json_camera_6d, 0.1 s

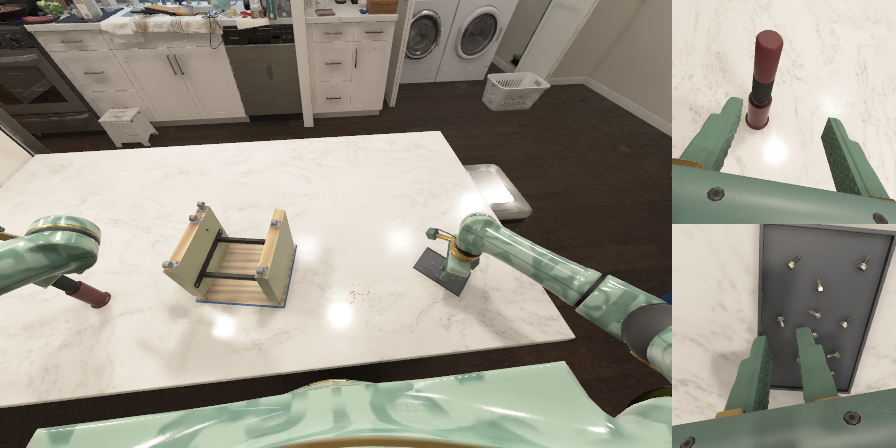R 319 143 701, 0 61 80, 37 -74 56, 22. L -569 73 492, -76 20 62, 28 -76 58, 64. Base. Camera 680, 0 -61 -79
{"right": {"position": [0.319, 0.143, 0.701], "rotation": [-0.929, -0.295, 0.224, 0.370, -0.739, 0.563], "gripper": 0.022}, "left": {"position": [-0.569, 0.073, 0.492], "rotation": [-0.590, -0.613, -0.526, 0.277, -0.765, 0.582], "gripper": 0.064}, "base": [0.000, 0.000, 0.000]}

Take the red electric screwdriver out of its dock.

{"right": {"position": [0.319, 0.143, 0.701], "rotation": [-0.930, -0.294, 0.222, 0.369, -0.740, 0.562], "gripper": 0.022}, "left": {"position": [-0.597, 0.101, 0.519], "rotation": [-0.592, -0.616, -0.520, 0.283, -0.763, 0.581], "gripper": 0.064}, "base": [0.000, 0.000, 0.000]}
